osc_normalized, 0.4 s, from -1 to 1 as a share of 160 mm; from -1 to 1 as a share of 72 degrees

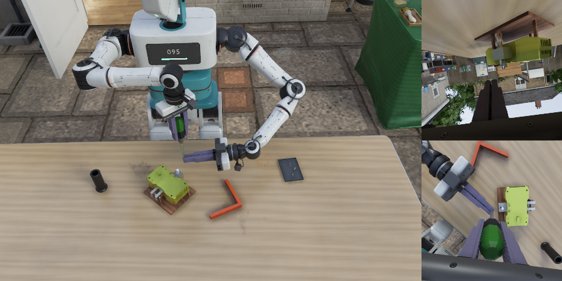R 429 26 263, 0 1 -100, 60 -80 0, 32. L 430 38 122, 3 -99 -13, 100 3 0, 2. Base. Camera 1278 155 1173, -67 -2 -75, 1 100 -3

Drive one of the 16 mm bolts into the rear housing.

[0.002, 0.001, 0.006, 0.001, 0.001, 0.125, 1.00, 0.000, 0.000, 0.000, 0.000, 0.000, 0.000, 0.97, 0.000, 0.000, 0.000]
